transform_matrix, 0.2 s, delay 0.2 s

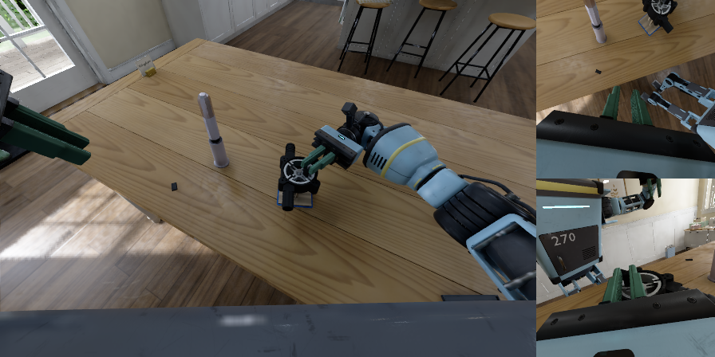R 499 -103 890, -64 76 4, 76 64 0, 14. L 404 256 1048, 21 -37 -91, -87 -50 0, 20. Base. Head -1 54. Camera 205 -1 1246, 59 -1 -81, -2 -100 0
right matrix: 0.021 0.765 -0.644 0.499 -0.029 0.644 0.764 -0.103 0.999 0.003 0.036 0.890; gripper: 0.014
left matrix: 0.452 -0.866 0.212 0.404 -0.785 -0.499 -0.366 0.256 0.423 -0.001 -0.906 1.048; gripper: 0.020
base: 0.000 0.000 0.000
head: -0.018 0.943

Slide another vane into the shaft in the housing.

right matrix: 0.020 0.770 -0.637 0.493 -0.029 0.638 0.770 -0.107 0.999 0.003 0.035 0.886; gripper: 0.009
